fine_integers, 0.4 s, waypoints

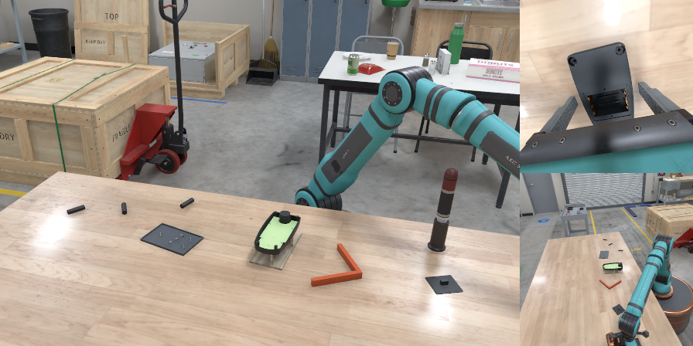R 595 657 24, 0 0 -100, -8 100 0, 110. Camera 1648 191 787, -87 -23 -44, -26 97 1
59520,65735,2420,-1219,31371,64,11000

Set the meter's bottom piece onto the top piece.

59524,65783,1716,-1213,31362,77,7000
